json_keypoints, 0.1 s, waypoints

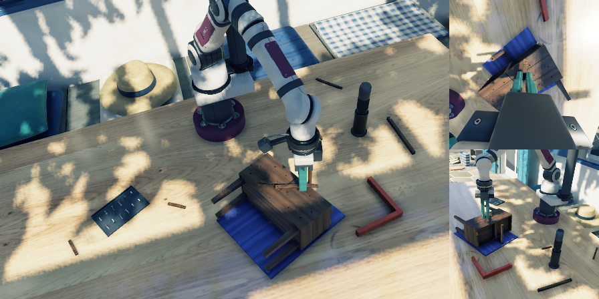R 428 126 152, 0 0 -100, 95 -30 0, 7. Camera 971 -83 947, -67 5 -74, 24 96 -14
{"arm": {"points": [427.2, 126.3, 271.7, 414.7, 129.9, 151.7, 440.5, 121.9, 151.8]}}

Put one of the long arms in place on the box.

{"arm": {"points": [432.5, 121.4, 272.5, 424.5, 126.8, 152.5, 442.0, 116.8, 152.6]}}
